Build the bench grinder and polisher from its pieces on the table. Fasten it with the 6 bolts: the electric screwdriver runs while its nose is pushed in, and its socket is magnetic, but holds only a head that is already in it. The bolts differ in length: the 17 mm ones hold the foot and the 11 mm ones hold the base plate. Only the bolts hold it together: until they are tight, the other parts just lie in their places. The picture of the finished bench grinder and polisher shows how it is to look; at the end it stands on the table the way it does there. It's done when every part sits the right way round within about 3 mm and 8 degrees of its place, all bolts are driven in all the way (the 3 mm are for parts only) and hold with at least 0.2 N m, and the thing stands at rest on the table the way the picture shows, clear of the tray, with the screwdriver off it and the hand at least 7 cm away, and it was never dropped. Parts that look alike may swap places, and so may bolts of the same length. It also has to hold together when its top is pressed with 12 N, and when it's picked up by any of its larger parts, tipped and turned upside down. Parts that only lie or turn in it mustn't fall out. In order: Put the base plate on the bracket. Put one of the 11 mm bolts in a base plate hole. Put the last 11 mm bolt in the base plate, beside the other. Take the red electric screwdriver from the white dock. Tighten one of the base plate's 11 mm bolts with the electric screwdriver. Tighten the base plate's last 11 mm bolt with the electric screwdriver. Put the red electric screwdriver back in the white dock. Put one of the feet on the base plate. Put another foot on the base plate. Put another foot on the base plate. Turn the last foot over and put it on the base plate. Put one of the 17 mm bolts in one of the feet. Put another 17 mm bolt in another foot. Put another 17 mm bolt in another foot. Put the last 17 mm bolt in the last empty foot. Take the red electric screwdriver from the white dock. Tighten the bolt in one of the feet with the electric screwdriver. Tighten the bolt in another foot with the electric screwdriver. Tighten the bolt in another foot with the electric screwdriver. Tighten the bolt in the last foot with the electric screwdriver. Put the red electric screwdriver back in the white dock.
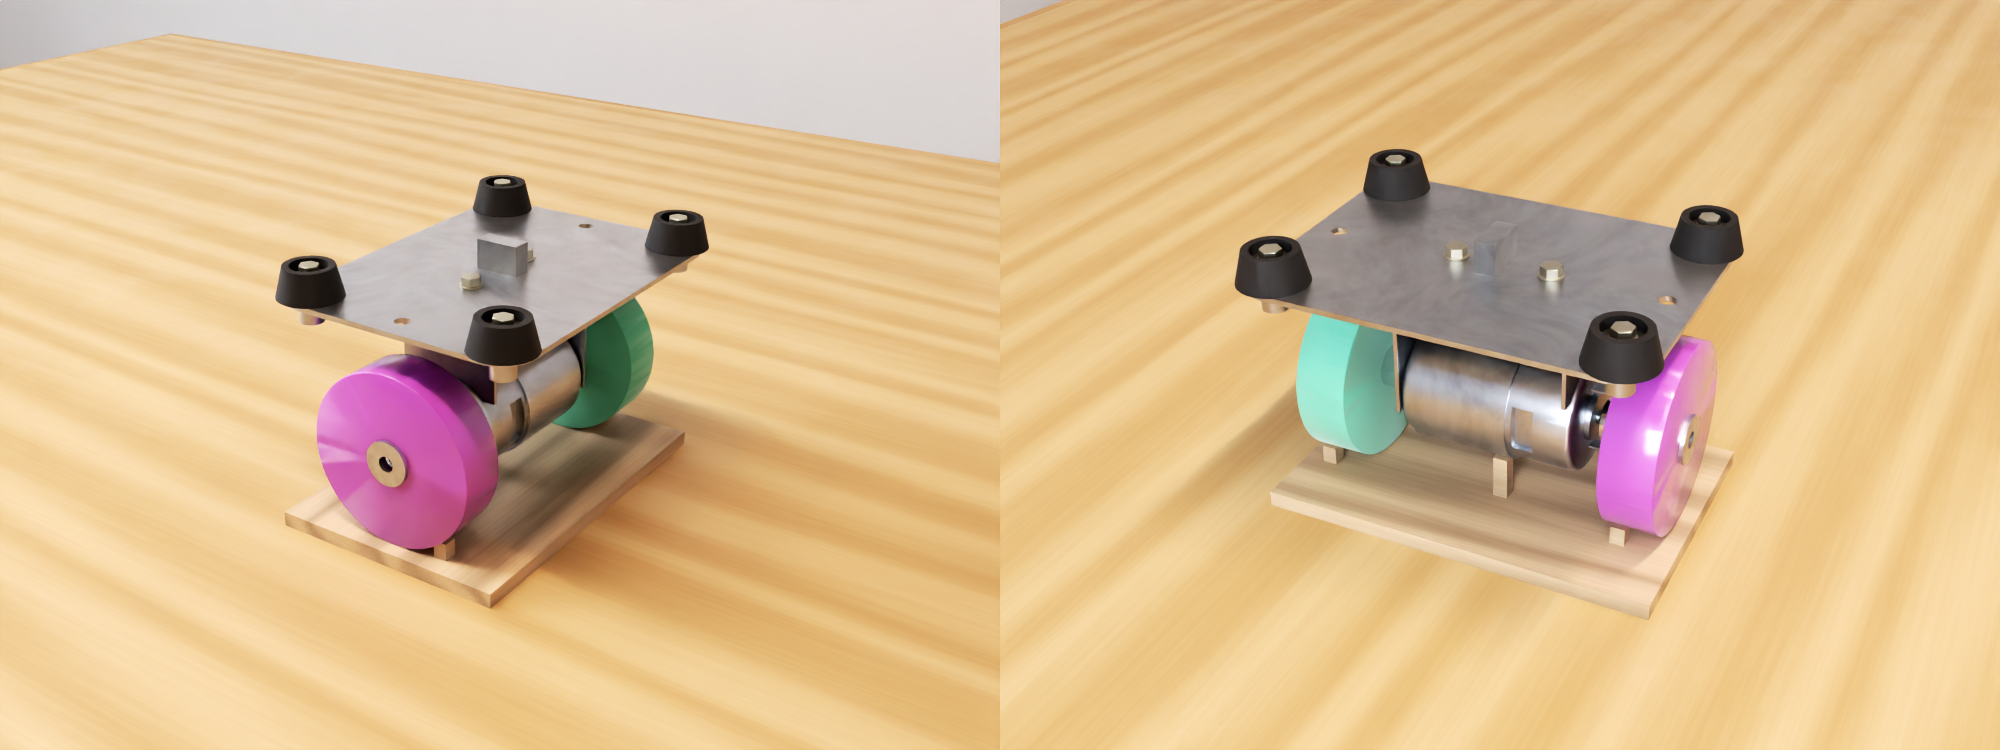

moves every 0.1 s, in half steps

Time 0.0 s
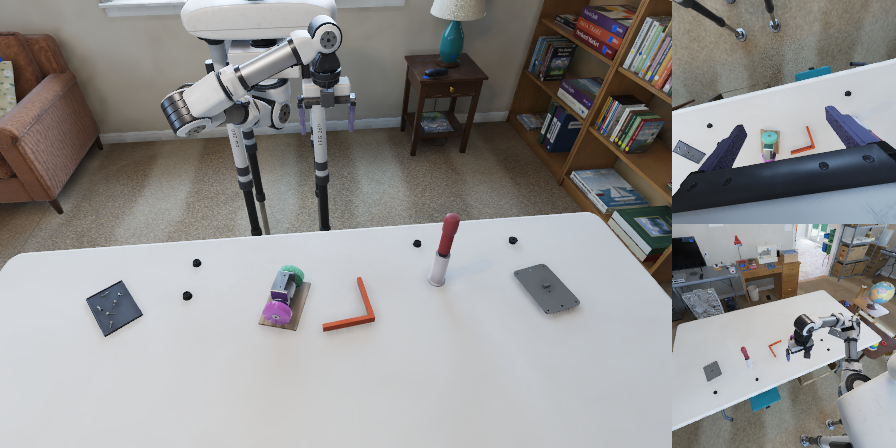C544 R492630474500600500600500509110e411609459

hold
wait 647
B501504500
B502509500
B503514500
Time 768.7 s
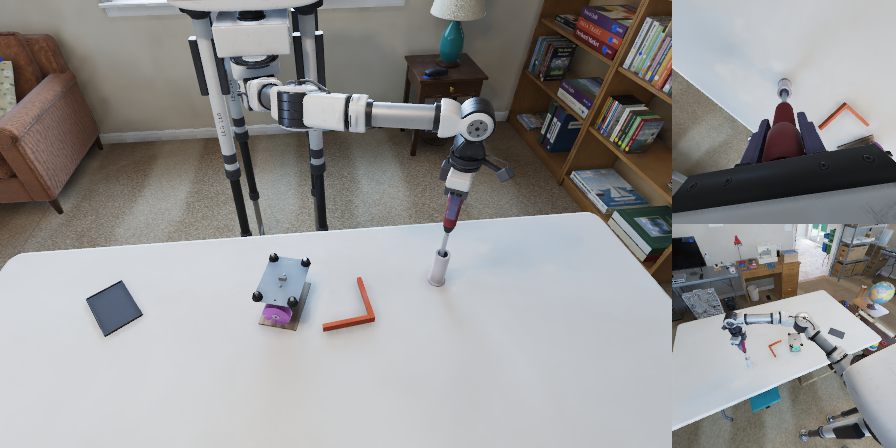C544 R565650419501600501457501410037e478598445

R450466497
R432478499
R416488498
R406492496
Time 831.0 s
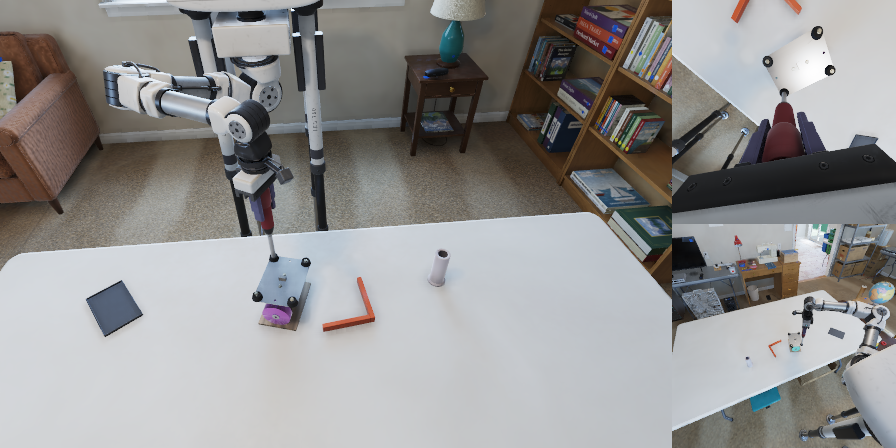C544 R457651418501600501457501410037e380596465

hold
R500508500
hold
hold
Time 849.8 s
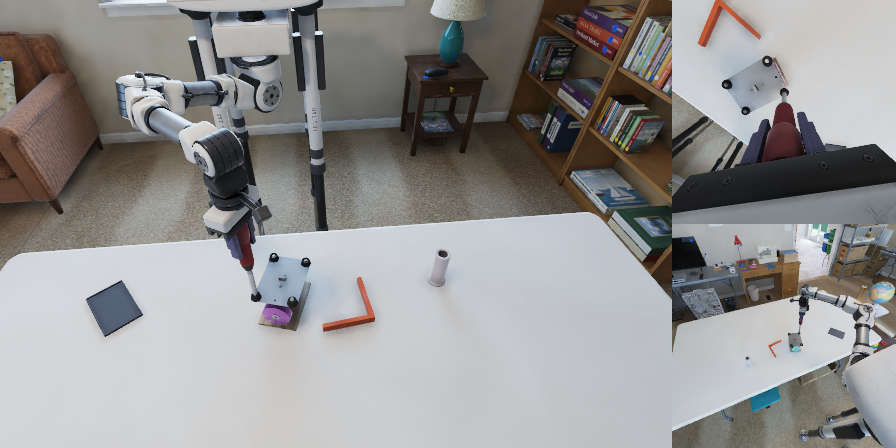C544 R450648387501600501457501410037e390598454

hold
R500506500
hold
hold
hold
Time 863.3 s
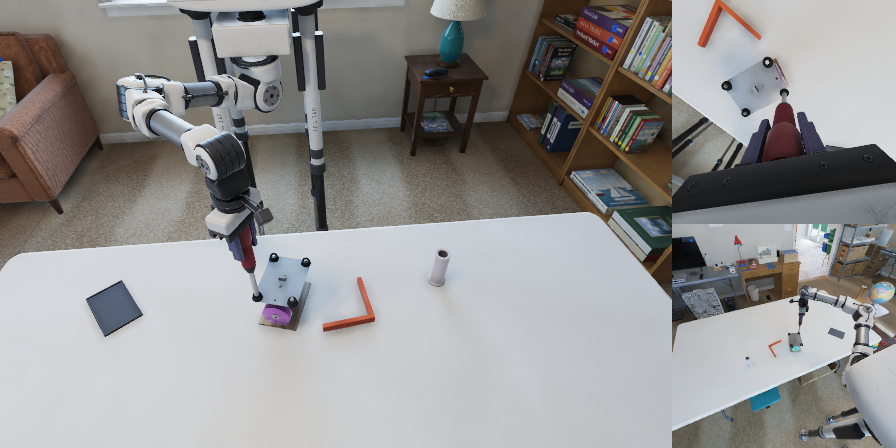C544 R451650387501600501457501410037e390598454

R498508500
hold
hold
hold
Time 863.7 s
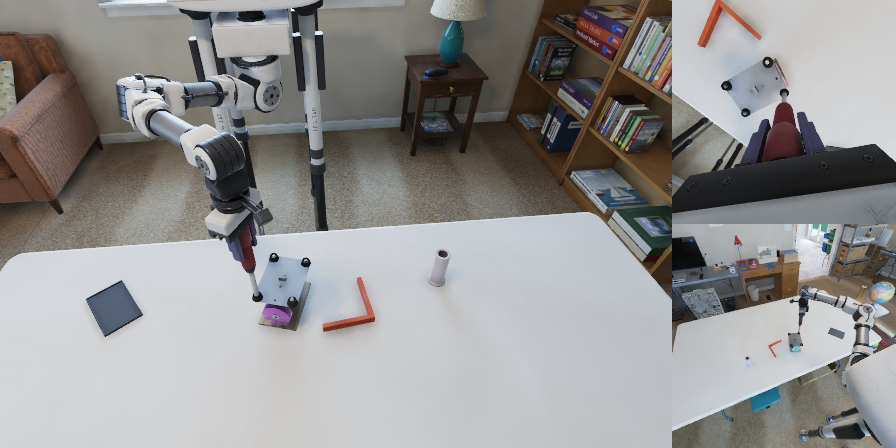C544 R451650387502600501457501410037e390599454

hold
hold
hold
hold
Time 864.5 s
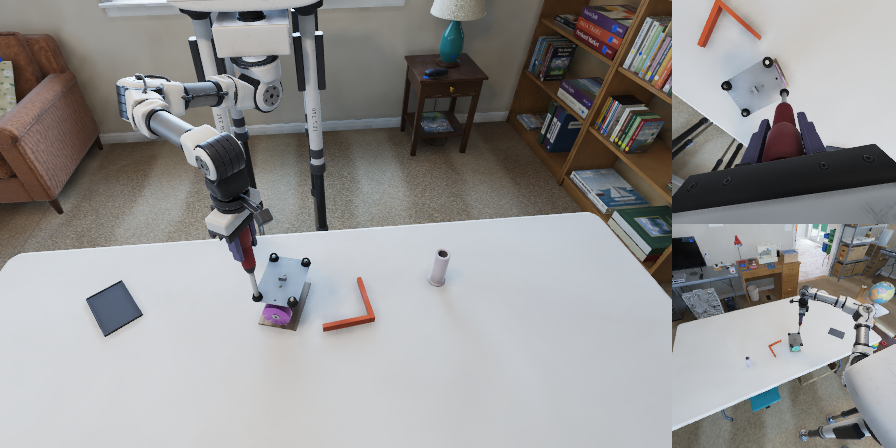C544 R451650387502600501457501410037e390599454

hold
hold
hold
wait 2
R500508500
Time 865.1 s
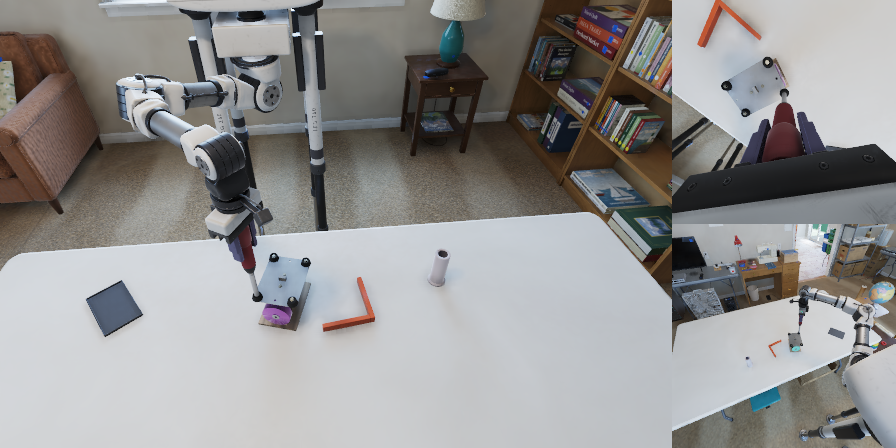C544 R451650387502600501457501410037e390599454

hold
hold
R498508498
hold
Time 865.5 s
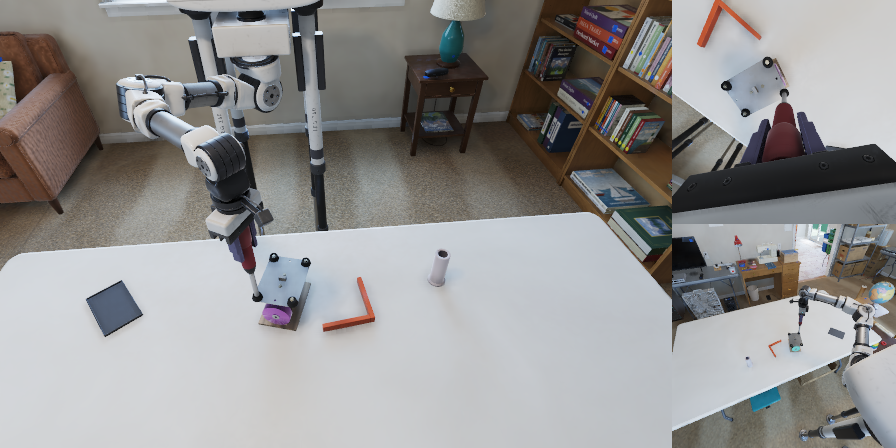C544 R451651387501600501457501410037e390599454

R498508500
R500508500
R500508500
hold
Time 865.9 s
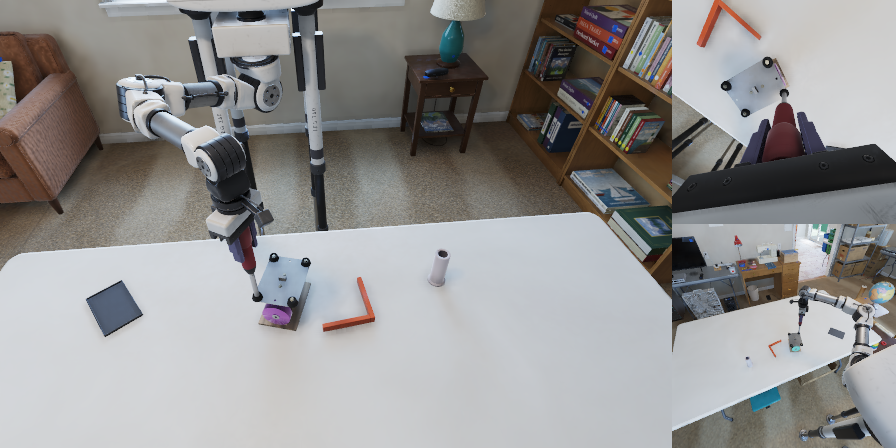C544 R451651387501600501457501410037e390599454

R498508500
R498510500
hold
hold
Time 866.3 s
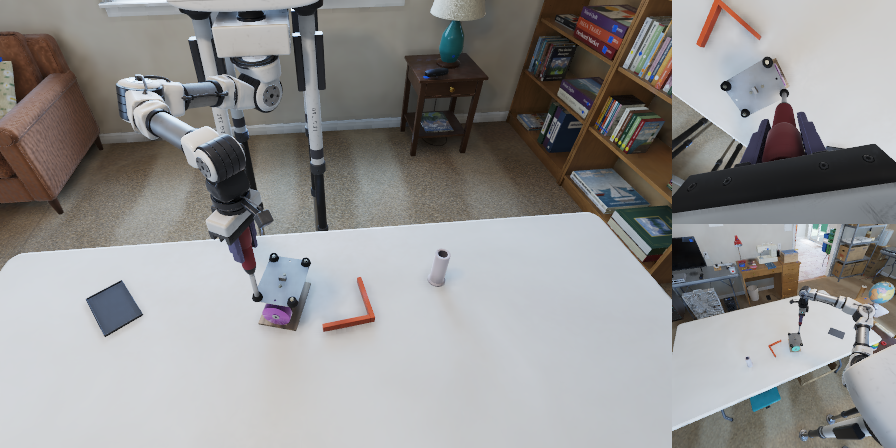C544 R451651387502600501457501410037e390599454

hold
hold
hold
hold
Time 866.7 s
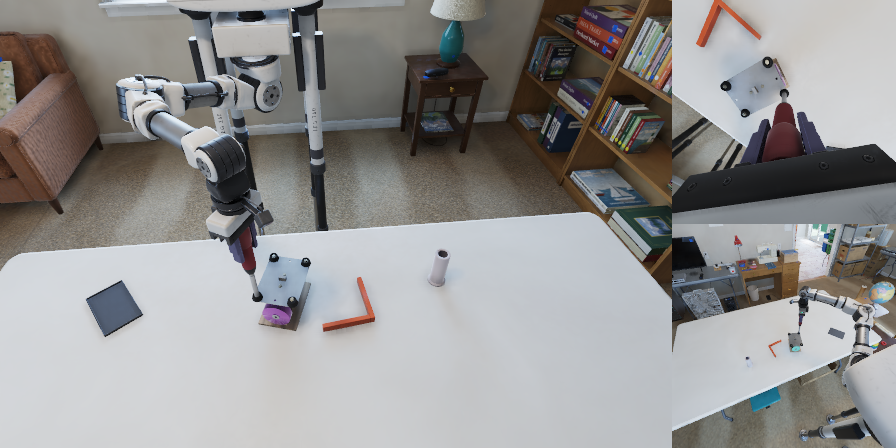C544 R451651388501600500458501409037e390599454

R498510498
R498510498
hold
hold
hold
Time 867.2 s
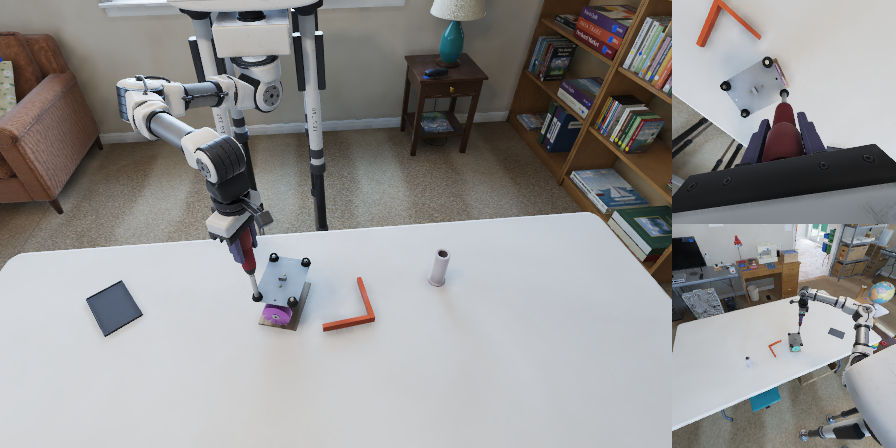C544 R451651387501600501457501410037e390599454

hold
hold
hold
hold
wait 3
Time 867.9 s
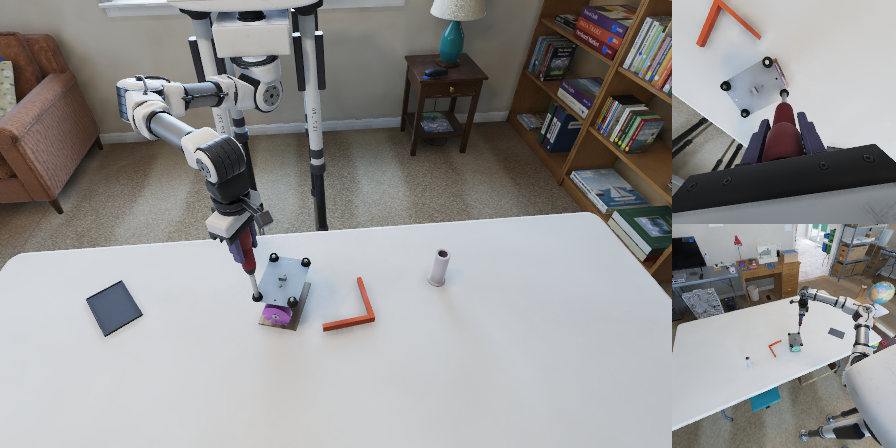C544 R451651387502600501457501410037e390599454

hold
hold
hold
hold
hold
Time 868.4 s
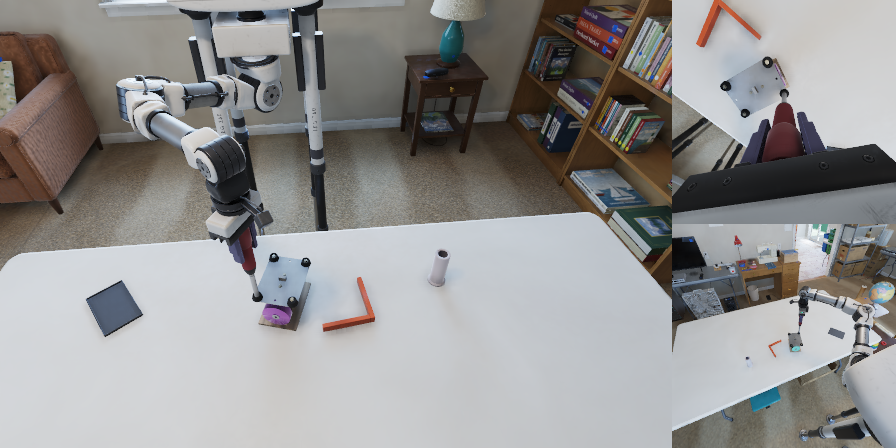C544 R451651387502600501457501410037e390599454

R500504500
R500502500
R500498500
R498496500
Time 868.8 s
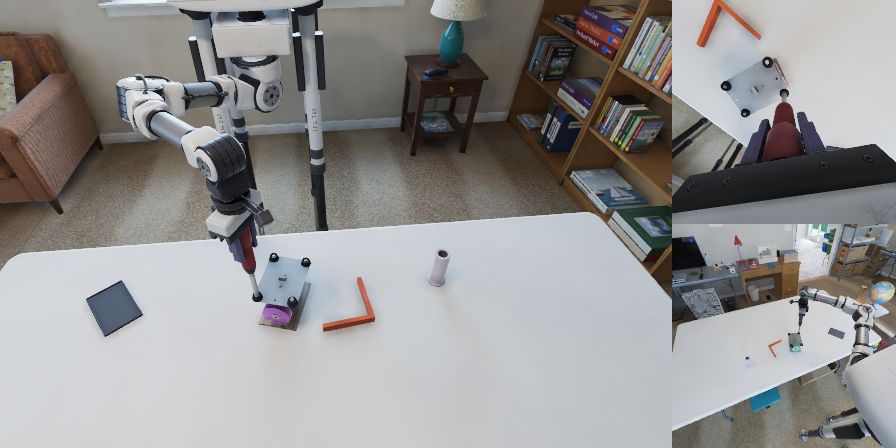C544 R451651387501600501457501410037e390599454

R498492500
R500488500
R500486500
R500488500
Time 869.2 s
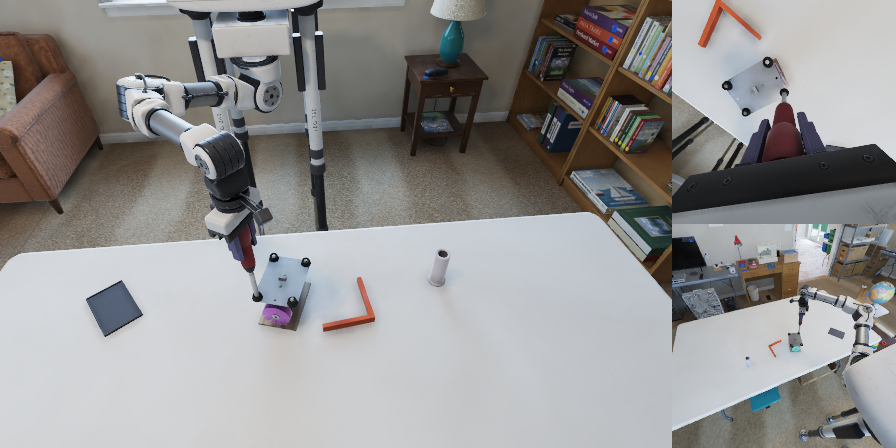C544 R451649387501600501457501410037e390598454

hold
hold
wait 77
R500496500
R504494500
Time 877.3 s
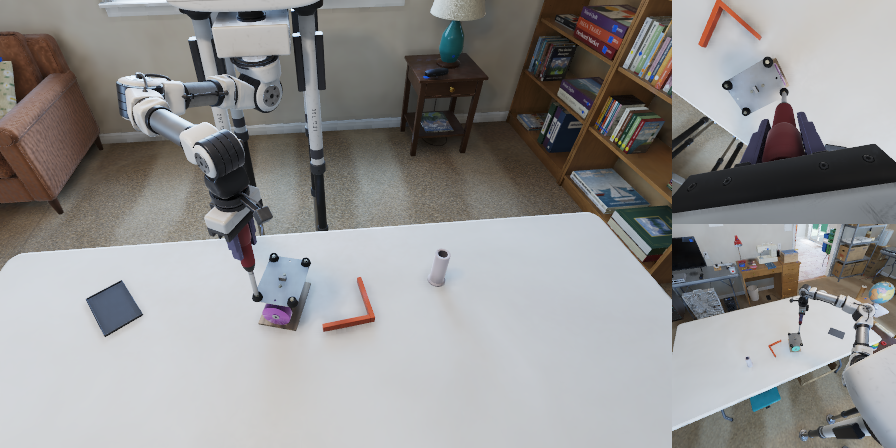C544 R451649387501600501457501410037e391598454

R514490499
R524488496
R543488491
R559488488
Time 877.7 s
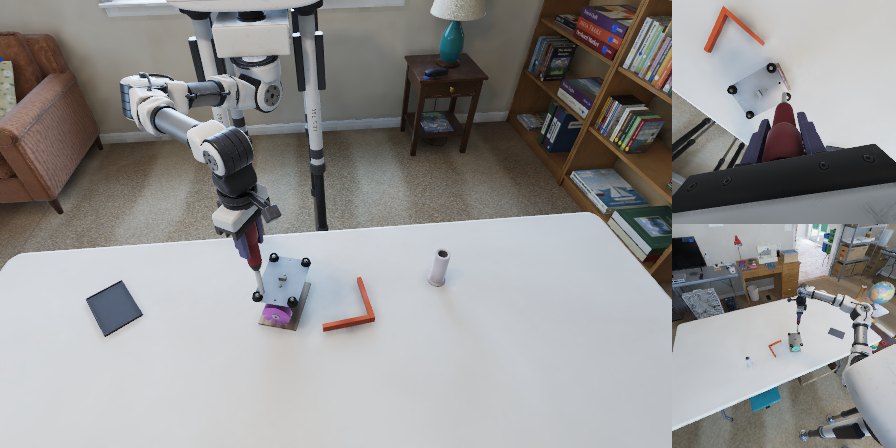C544 R456647386501600501457501410037e395597452

R567492487
R563496486
R551500489
R534502494
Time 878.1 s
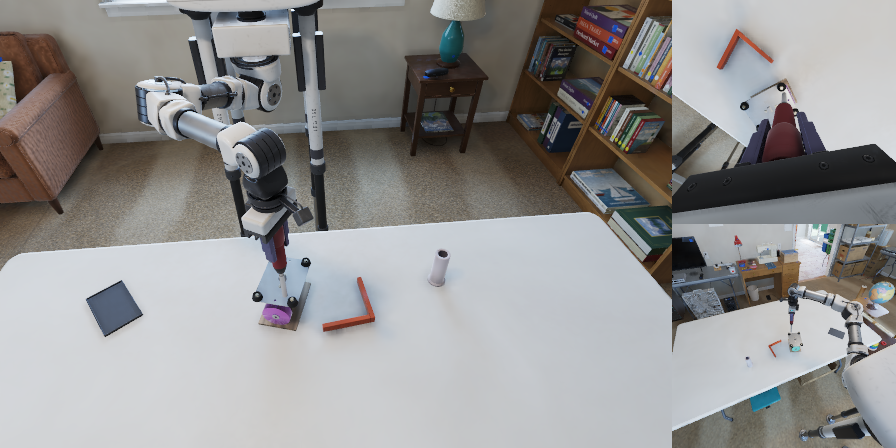C544 R470646383501600501457501410037e405597446

R518502497
R508502499
R502502500
hold
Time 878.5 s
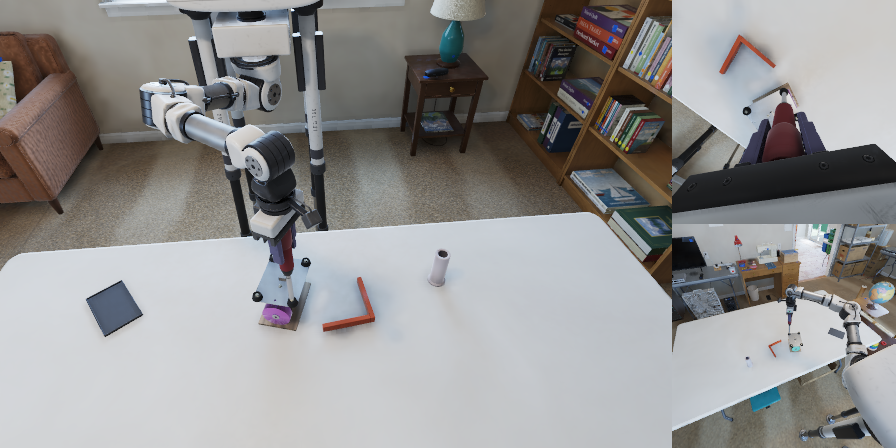C544 R472647383501600501457501410037e407597445

hold
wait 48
R500500500
hold
R500500502
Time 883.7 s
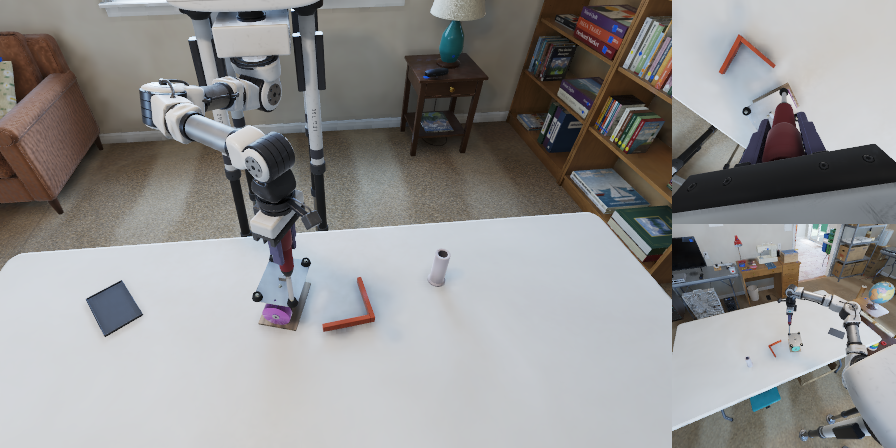C544 R472648383501600501457501410037e407598445

R500500502
R500500500
R500502500
hold
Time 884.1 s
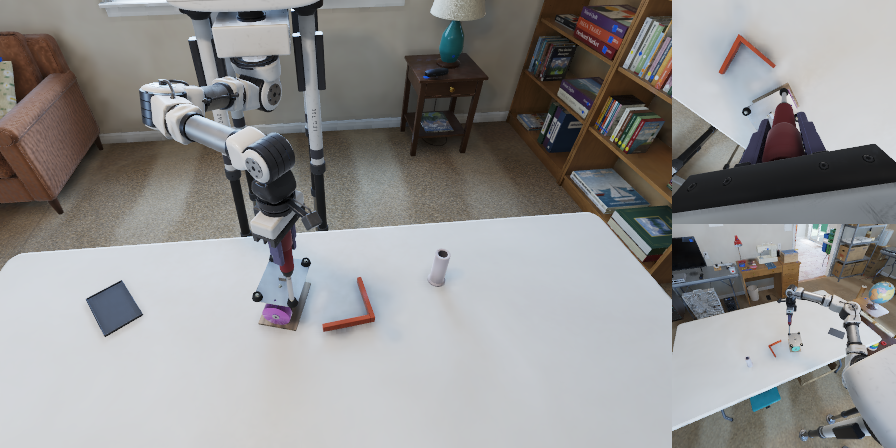C544 R472648383501600501457501410037e406598445

R500502500
hold
R500502500
hold
hold
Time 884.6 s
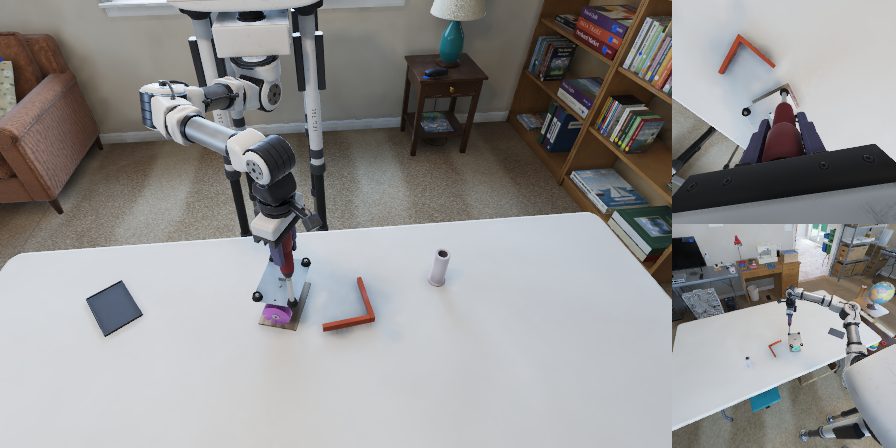C544 R472649383501600501457501410037e406598445

R500502500
hold
hold
hold
hold
R500500500
R500498500
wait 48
R500502500
R500506500
R500508500
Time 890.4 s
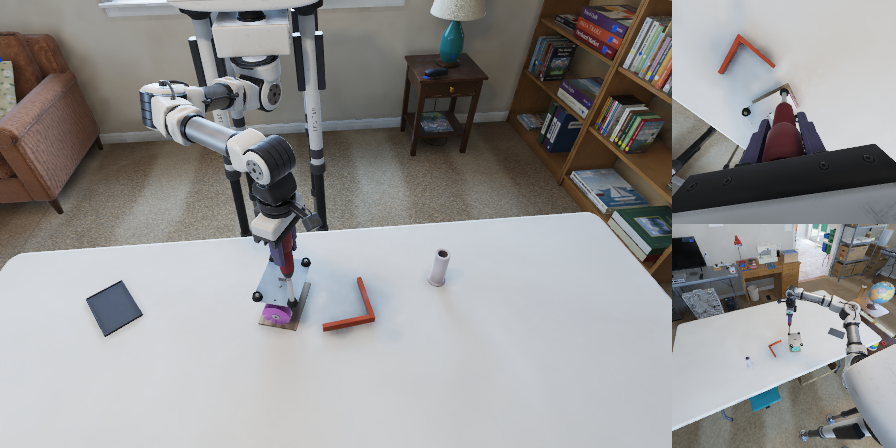C544 R472649383501600501457501410037e406598445

R500508500
R498508500
hold
R500508500
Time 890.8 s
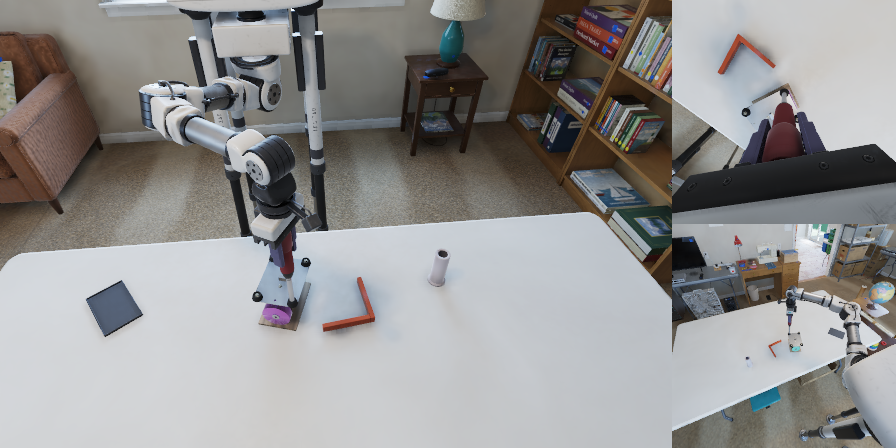C544 R472650383501600501457501410037e406598445

hold
R500508500
hold
R500508500
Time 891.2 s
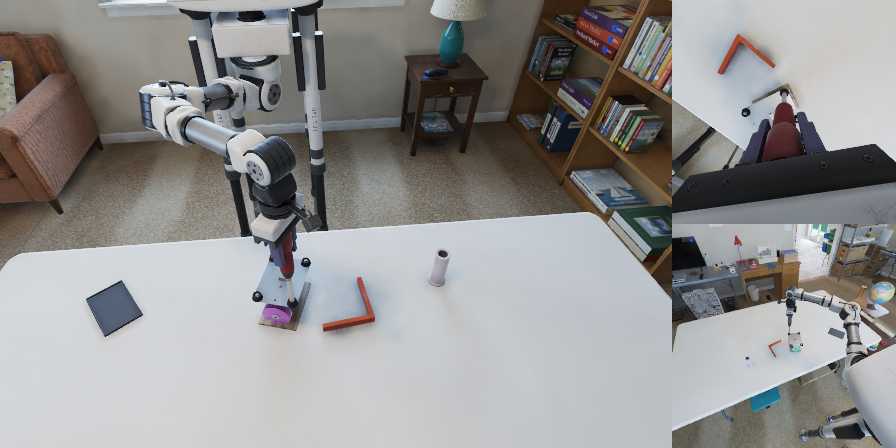C544 R472650383501600501457501410037e406598445

hold
R500510500
hold
hold
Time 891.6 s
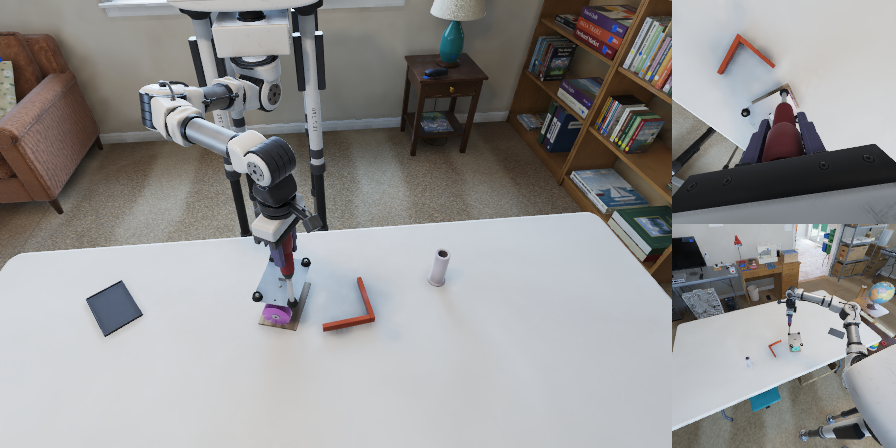C544 R472650383501600501457501410037e406599445

hold
hold
hold
hold
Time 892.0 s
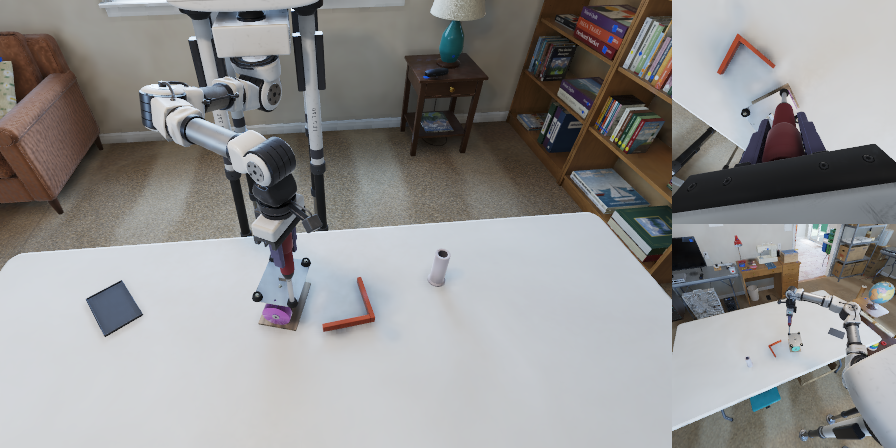C544 R472650383501600501457501410037e406599445

hold
hold
hold
hold
